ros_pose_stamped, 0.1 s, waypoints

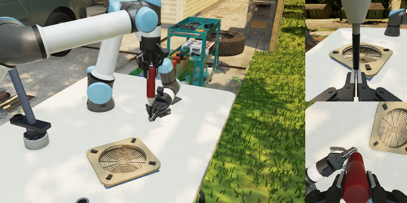R 430 242 314, 1 0 -100, -49 -87 0, 35. L 431 265 95, 0 -99 -16, -100 0 0, 2. Camera 871 -792 732, -35 83 -44, 92 39 1
right_pose: {position: {x: 0.4299, y: 0.2417, z: 0.3142}, orientation: {x: -0.967, y: 0.254, z: -0.004, w: 0.000}}
right_gripper: {position: 0.0355}
left_pose: {position: {x: 0.4308, y: 0.2648, z: 0.0953}, orientation: {x: 0.540, y: -0.539, z: 0.458, w: 0.457}}
left_gripper: {position: 0.0017}

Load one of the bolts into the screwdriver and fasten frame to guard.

right_pose: {position: {x: 0.4299, y: 0.2422, z: 0.3162}, orientation: {x: -0.967, y: 0.253, z: -0.004, w: 0.000}}
right_gripper: {position: 0.0257}
left_pose: {position: {x: 0.4315, y: 0.2648, z: 0.0952}, orientation: {x: 0.543, y: -0.540, z: 0.455, w: 0.455}}
left_gripper: {position: 0.0000}
